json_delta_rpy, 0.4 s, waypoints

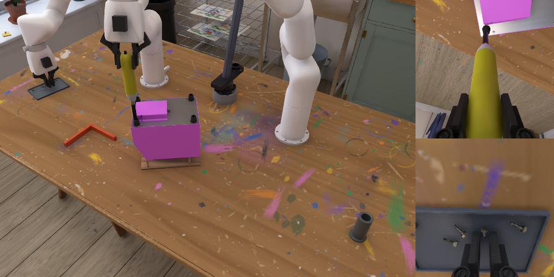R 346 -675 30, 2 10 -99, -98 19 0, 10. L 492 -28 410, 25 13 -96, -50 87 -1, 33. Camera 1132 648 928, -63 -41 -66, -55 84 1

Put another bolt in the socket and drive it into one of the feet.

{"right": {"position": {"x": 0.0, "y": 0.0, "z": -2.0}, "rotation": {"roll": 0.2, "pitch": 0.1, "yaw": 0.0}, "grip": 0.00}, "left": {"position": {"x": -0.6, "y": 0.8, "z": -3.0}, "rotation": {"roll": 0.1, "pitch": 0.1, "yaw": 0.0}, "grip": 0.00}}
